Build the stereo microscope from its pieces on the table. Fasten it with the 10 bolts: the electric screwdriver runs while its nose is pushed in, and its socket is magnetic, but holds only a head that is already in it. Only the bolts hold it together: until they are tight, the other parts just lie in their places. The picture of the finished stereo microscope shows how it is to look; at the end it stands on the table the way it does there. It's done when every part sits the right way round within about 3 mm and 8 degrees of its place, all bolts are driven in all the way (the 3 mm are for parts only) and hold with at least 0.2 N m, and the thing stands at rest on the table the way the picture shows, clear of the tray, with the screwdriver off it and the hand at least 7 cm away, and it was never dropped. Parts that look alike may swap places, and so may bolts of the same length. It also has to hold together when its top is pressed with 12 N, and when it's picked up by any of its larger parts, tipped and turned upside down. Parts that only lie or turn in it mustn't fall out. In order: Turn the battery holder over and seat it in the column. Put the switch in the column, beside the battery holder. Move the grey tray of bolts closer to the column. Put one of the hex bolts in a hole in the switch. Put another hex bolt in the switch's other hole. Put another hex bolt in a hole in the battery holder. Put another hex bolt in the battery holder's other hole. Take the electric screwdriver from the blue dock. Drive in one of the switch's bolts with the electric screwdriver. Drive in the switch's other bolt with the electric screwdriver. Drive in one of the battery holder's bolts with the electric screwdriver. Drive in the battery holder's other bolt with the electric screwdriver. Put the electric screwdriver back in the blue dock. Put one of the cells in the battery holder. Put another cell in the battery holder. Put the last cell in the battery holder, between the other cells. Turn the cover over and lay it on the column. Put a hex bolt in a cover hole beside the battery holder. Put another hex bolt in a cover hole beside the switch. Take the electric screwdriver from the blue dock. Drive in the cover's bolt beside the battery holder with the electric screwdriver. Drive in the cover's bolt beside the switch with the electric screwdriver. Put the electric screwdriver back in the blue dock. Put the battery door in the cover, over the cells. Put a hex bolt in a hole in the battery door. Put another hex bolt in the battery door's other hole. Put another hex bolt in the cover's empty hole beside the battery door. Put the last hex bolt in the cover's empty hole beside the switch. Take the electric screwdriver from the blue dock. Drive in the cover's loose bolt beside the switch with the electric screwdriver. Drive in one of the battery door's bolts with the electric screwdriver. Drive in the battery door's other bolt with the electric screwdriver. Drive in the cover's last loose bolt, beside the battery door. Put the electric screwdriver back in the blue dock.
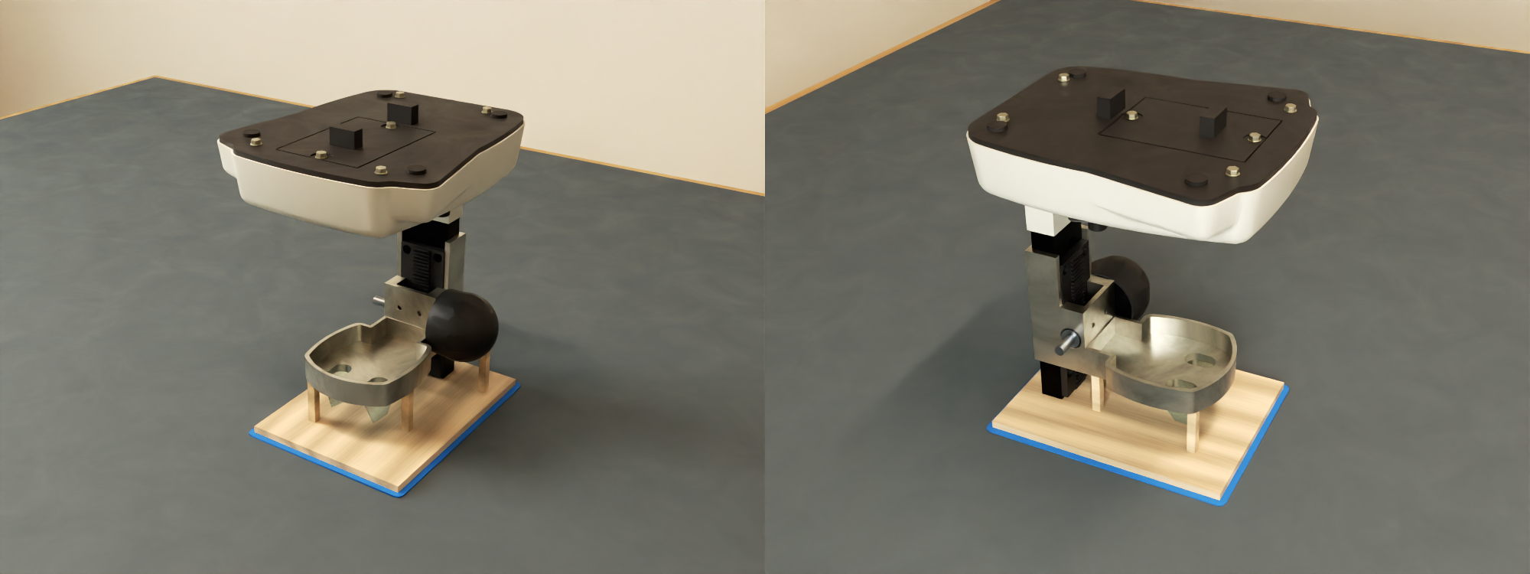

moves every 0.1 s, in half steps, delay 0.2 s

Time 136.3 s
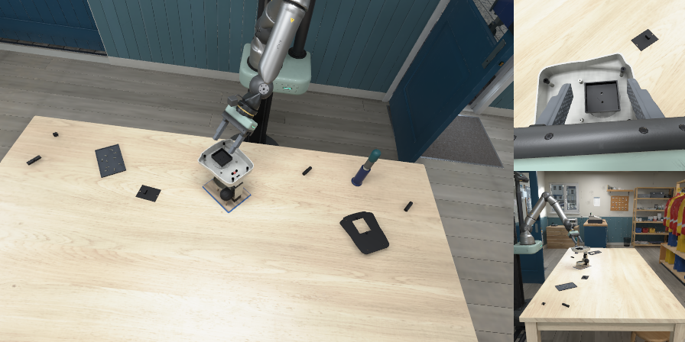C555 R488693406450570449428499569067e544585490

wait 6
B500499500
B500495500
B500487500
B500479500
B500472500
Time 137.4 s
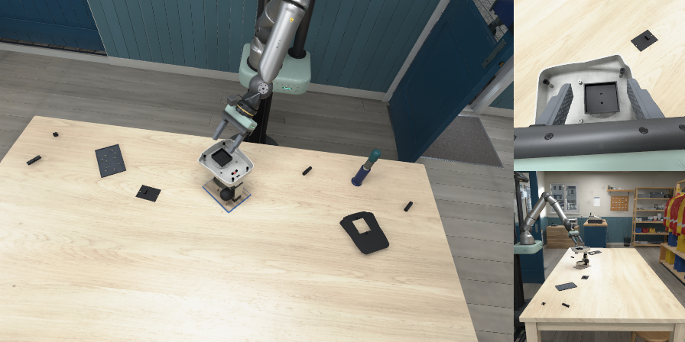C555 R488693406450570449428499569067e543585490

B500466500
B500460501
B500454501
B500448500
B500443500
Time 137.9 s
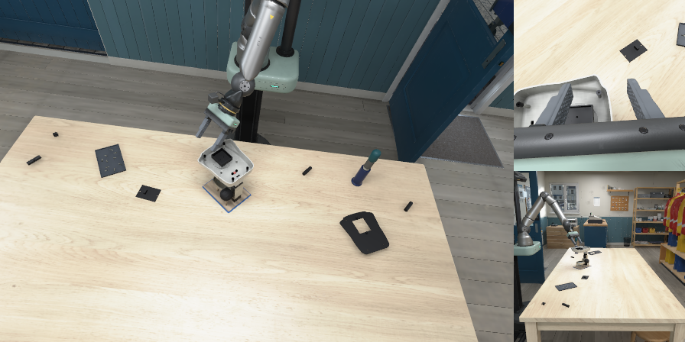C555 R472693408450570449428499569067e527585491

B500439500
B500436501
B500433501
B500431500
B500430500
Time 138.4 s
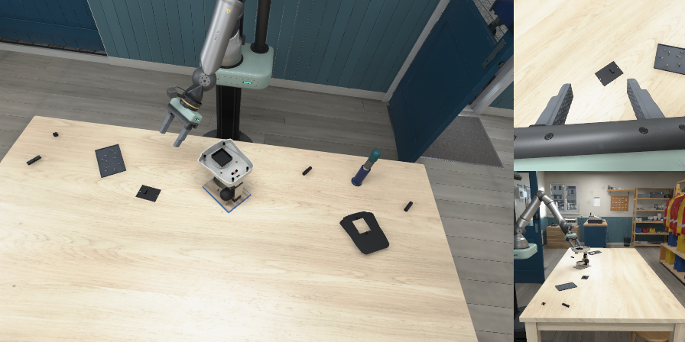C555 R440693410450570449428499569067e495585494

B500430501
B500430501
B499432500
B499433500
B500436500
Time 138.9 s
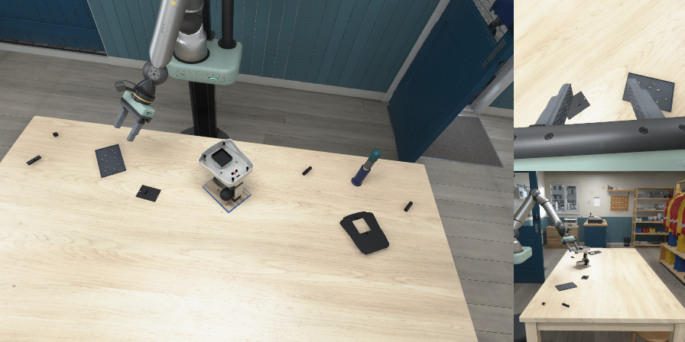C555 R397693413450570449428499569067e449585498

B500440501
B500444501
B500449500
B500454500
B500460500
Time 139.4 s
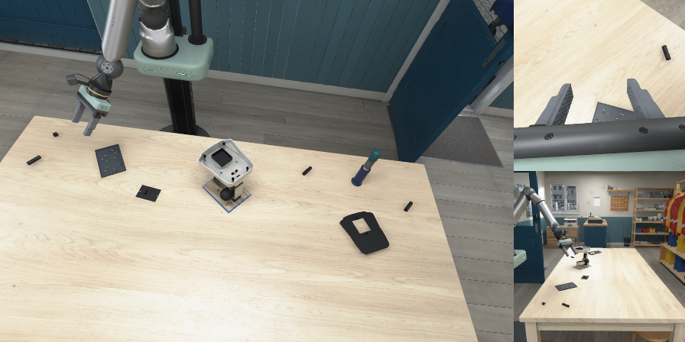C555 R364693416451570449427499569067e416585500

B500466500
B500473500
B499480501
B499488500
B501495500
